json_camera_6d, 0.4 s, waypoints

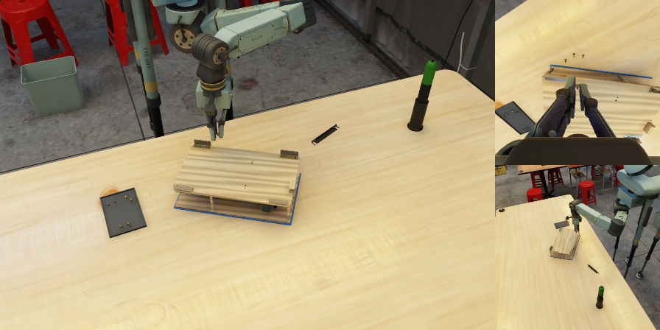R -82 -92 1312, 3 73 68, 100 4 -8, 6. Base. Camera 1713, -3 -73 -68
{"arm": {"position": [-0.082, -0.092, 1.312], "rotation": [0.088, -0.678, 0.730, 0.996, 0.040, -0.082], "gripper": 0.006}, "base": [0.000, 0.000, 0.000]}

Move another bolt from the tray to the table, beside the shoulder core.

{"arm": {"position": [-0.039, -0.076, 1.364], "rotation": [0.171, -0.678, 0.715, 0.985, 0.099, -0.141], "gripper": 0.000}, "base": [0.000, 0.000, 0.000]}
